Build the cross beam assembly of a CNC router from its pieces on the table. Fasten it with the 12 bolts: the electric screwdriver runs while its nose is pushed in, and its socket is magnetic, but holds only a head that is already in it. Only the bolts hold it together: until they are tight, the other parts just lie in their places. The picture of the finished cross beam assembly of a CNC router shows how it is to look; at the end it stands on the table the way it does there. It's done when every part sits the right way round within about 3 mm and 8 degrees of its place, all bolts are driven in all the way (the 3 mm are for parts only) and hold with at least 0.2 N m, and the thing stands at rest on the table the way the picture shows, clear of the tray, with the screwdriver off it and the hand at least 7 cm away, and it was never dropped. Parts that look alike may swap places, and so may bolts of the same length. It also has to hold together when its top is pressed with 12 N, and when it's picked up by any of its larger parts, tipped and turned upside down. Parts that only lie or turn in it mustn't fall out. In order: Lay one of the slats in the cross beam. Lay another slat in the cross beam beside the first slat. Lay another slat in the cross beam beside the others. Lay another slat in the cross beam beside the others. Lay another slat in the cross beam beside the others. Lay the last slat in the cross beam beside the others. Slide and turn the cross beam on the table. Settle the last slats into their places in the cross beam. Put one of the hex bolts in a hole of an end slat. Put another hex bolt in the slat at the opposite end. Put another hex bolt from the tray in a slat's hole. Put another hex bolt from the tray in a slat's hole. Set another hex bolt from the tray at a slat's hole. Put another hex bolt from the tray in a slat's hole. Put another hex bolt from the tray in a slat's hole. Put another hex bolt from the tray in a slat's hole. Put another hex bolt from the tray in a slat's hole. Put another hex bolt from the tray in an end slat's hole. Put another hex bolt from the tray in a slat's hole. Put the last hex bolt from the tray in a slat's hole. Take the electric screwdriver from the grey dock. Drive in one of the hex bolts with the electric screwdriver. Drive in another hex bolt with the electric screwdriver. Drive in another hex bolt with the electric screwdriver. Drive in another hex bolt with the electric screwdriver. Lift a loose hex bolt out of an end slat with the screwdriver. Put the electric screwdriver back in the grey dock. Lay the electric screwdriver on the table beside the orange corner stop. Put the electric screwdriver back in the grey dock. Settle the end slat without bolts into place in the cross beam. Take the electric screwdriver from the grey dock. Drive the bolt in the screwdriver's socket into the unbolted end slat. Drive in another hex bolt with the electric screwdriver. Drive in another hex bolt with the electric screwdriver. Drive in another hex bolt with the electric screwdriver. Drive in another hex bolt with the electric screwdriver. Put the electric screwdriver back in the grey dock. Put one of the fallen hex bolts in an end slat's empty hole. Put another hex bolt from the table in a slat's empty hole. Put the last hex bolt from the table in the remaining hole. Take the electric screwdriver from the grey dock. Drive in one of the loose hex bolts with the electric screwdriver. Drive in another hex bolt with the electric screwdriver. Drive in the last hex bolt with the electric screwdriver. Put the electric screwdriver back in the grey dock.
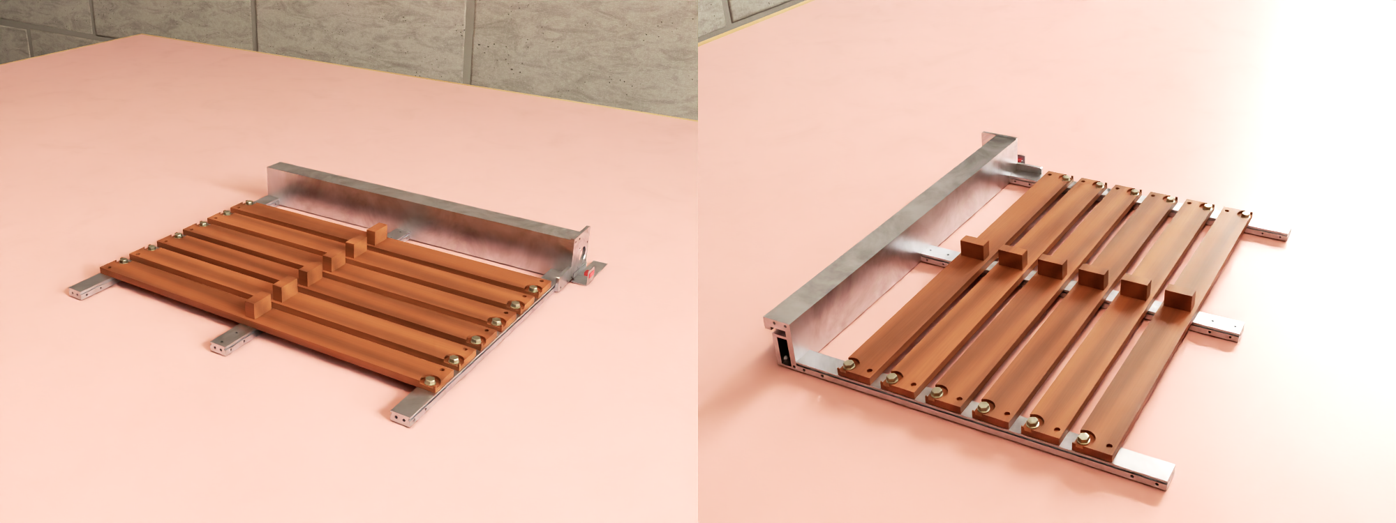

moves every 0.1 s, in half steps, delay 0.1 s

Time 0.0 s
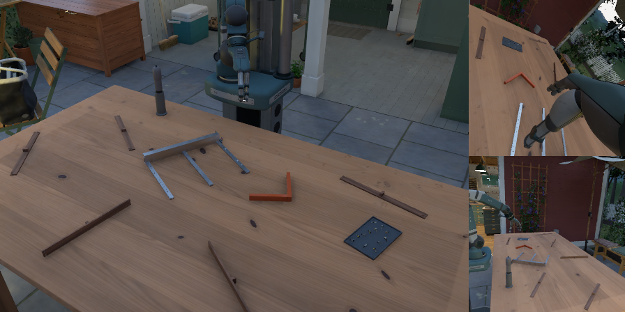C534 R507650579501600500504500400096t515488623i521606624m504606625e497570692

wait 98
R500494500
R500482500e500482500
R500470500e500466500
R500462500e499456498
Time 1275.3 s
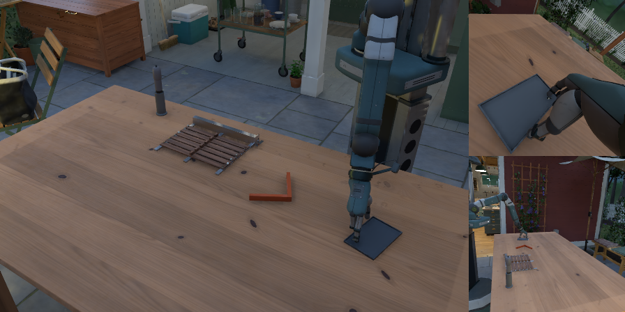C534 R588709478521598501450512414055t515499624i515594625m506544574e599576542

R508498498
R508500498
R505500497
R505500497500498500500
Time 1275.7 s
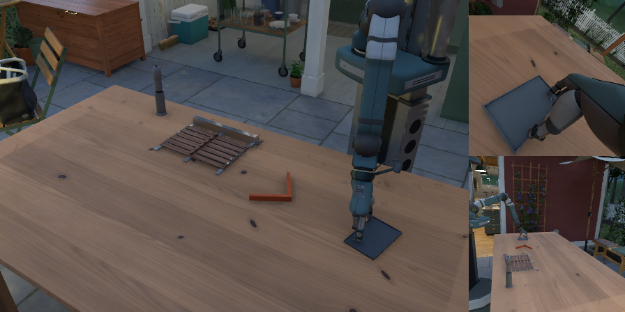C534 R590709477521598502451512414055t515499624i515594625m506544574e600576542

R508500498
R508500498
R508500498500498500500
R508500498
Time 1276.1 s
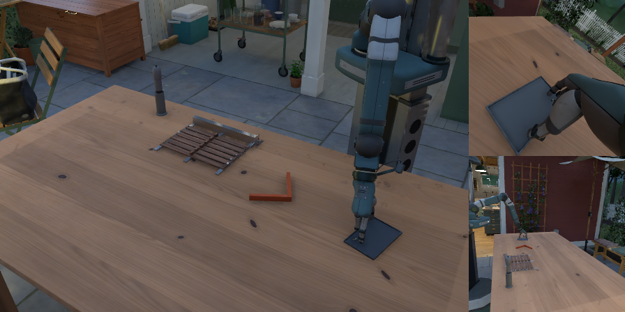C534 R591709477521598502451512413055t515499624i515594625m506544574e601577542

R508500498
R505500497
R505500497500498500500
R507500496
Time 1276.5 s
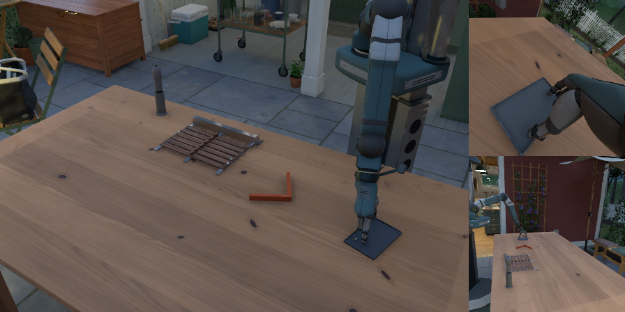C534 R593709476521598502452512413055t515499624i515594625m506544574e602577542

R508500498
R504498500
R501492502
R498486501
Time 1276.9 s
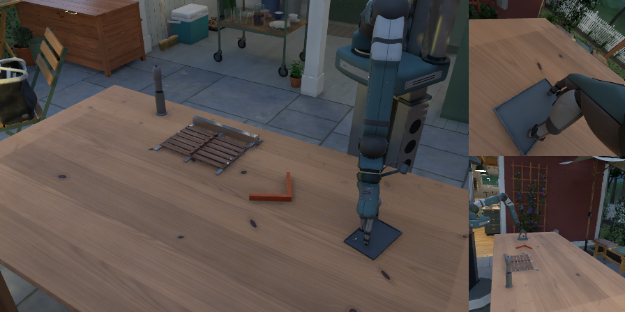C534 R594709476521598502453512413055t515499624i515594625m506544574e602577541

R498484501
R488486502496500502500t500505499i500491494
R467492502491502505500t500510493i500486486
R451498501488504507500t500512486i501487483
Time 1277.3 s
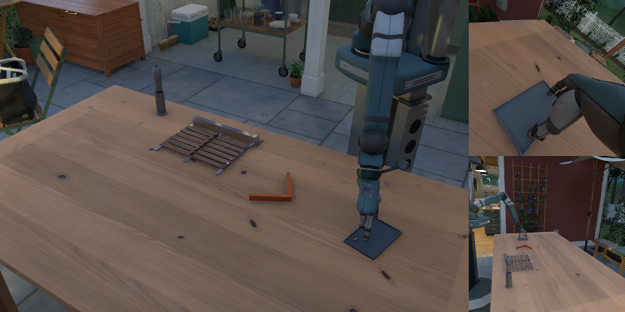C534 R593706476520598501453511412052t515500624i515591624m506544574e602574542

R447502503484504509500t500511484i501490489
R452506503486504508500t501511488i501490495
R464512501493504504500t501512494i501490499
R475514500496502502500t501510498i501488500
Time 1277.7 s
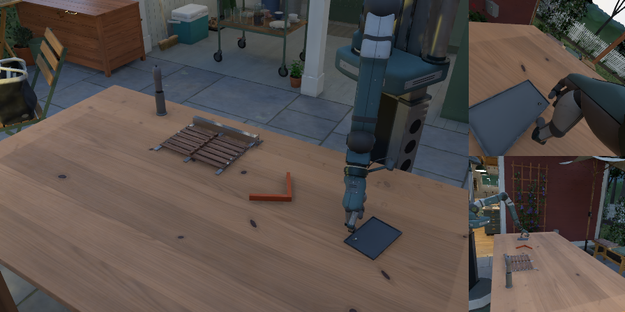C534 R583706476515598491450500413028t516516608i516574608m506544574e597576543

R488508499t501510499i500495500
Ri501495500
R498500501500500500500i501497500
Rt500497500i500498499
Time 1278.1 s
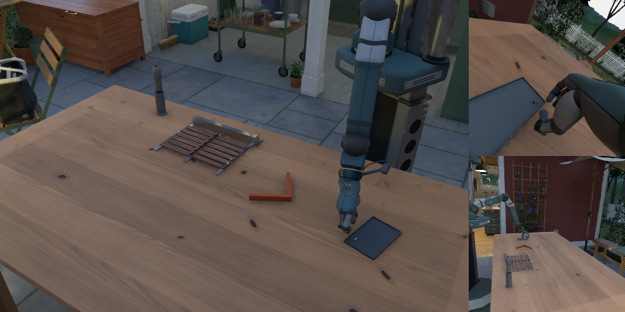C534 R579708476514598489449498414010t517529606i518564608m506544574e595578543

Rt500498500i500495499m500500498
Rt500502499i501494498m500500497
Ri501494498m500500497
Rt501504499m500500497
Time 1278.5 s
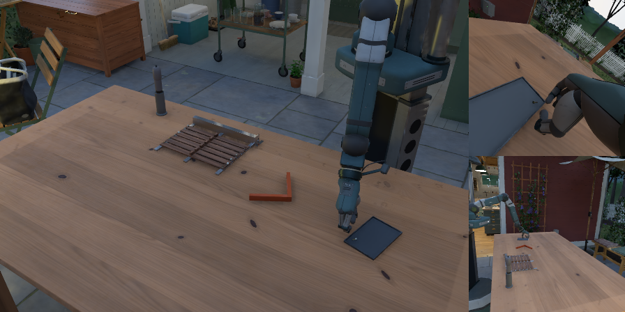C534 R579708476514598489449498414006t517530606i519558606m506544572e595578543

Rt501503499i500499500m500500497
Rt500502500i499505502m500500502
Rt500500501m500500502
Rm500500502
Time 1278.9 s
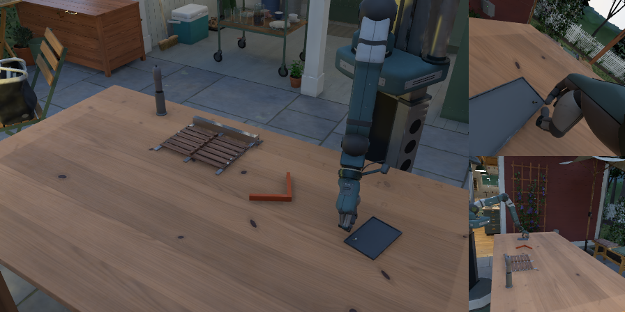C534 R579708476514598489449498414002t518533605i519557606m506544570e595578543

Rm500500502
Rt500500501
Rm500500502
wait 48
R506496503505502497500t499488500i499512500
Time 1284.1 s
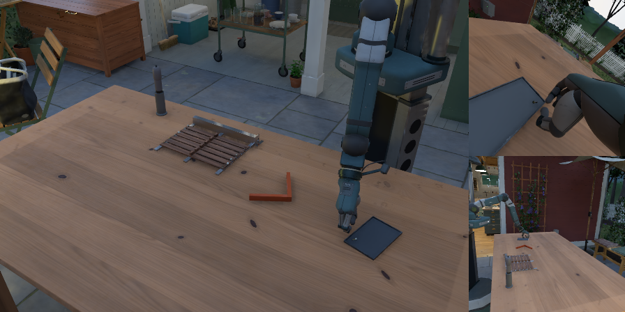C534 R579708476514598489449498414004t518533606i518561608m506543574e595578543

R518492508511502492500t497483505i497523508
R521490509513502491500t498480513i496529517
Rt500477516i499519515
R509498504505500497500t502483511
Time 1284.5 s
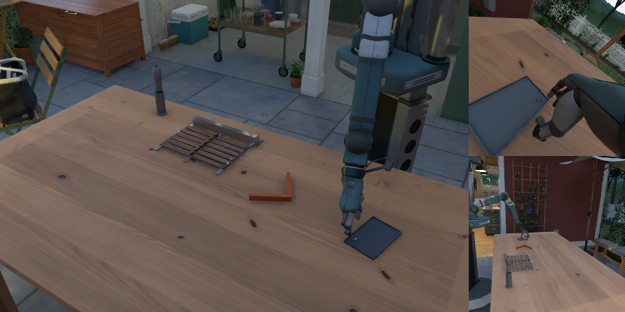C534 R583707477518598496448507415043t516510620i514592624m506543574e596575544

R517500511509500495500t501490505i501503502
R520506512509500495500
R511512508t500499500
R502514504t498499500
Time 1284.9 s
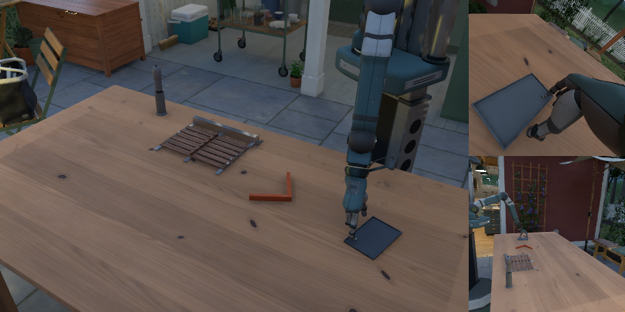C534 R586708479521598501448512415054t517500625i515595626m506543574e598575543

hold
R503502501
R504500500
R504500500
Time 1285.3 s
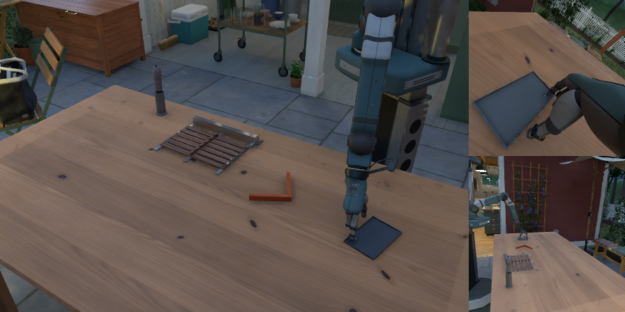C534 R586709480521598501448512415055t515499624i515595626m506543574e598576543

R505500502
R508500502500498500500
R508498502
R507498501
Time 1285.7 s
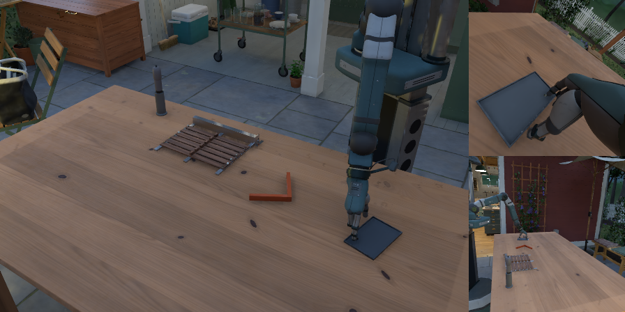C534 R587709480521598501449512415055t515499624i515595626m506543574e598576543

R507500501
R508500502500498500500
R506500503
R505500502
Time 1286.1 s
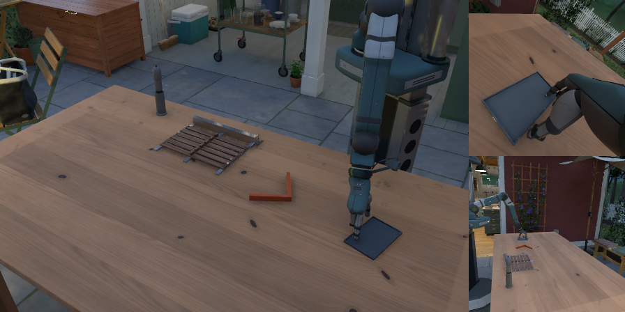C534 R589709480521598501450512415055t515499624i515595626m506543574e599575543

R505500502
R505500502500498500500
R507500501
R505496502
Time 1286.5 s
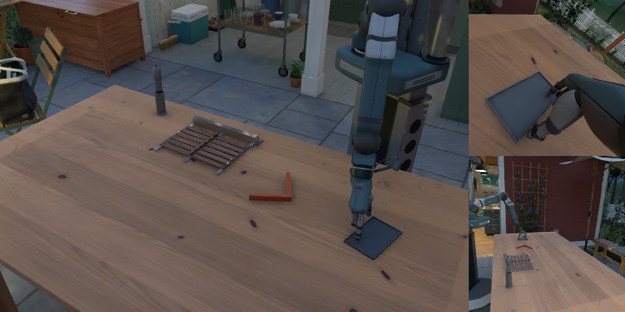C534 R590709481521598502450512414055t515499624i515595626m506543574e600575543

R500492500
R497488499
R495484498
R485486492495500503500t500506498i500492495
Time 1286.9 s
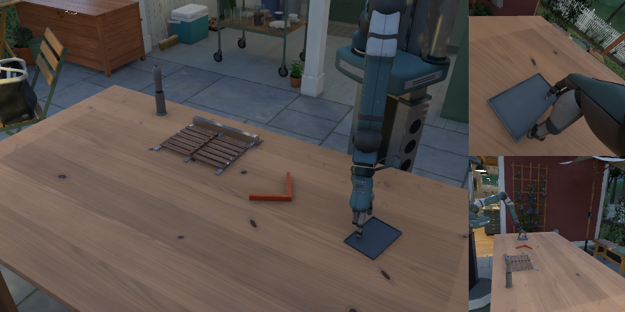C534 R590707481521598502450512414055t515499624i515595626m506543574e600574543

R465494482486500508500t500511492i500489490
R458504477482500509500t500512486i501487483
R465514480486500508500t501510485i501490487
R478514489491500505500t501511489i501490492
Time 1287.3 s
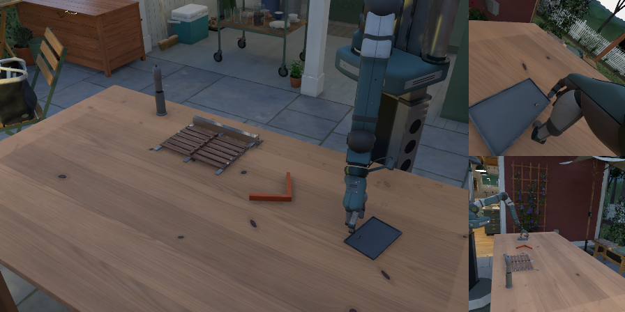C534 R583707476516598492450501413035t515512614i516580612m506543574e597575543

R489508497t501512495i501490498
R496500500498500501500i502488500
Rt501510499i501489500
Ri501495500
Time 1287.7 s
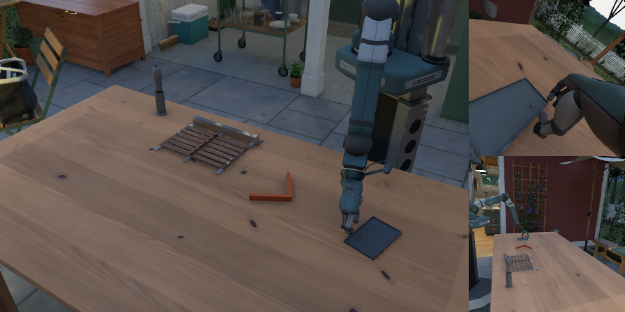C534 R581708475514598490450498414016t517524607i518566608m506543574e596578543

Ri500497500
Rt500499500
Rt500496499i501495498m500500499
Rt500500499i501494498m500500497
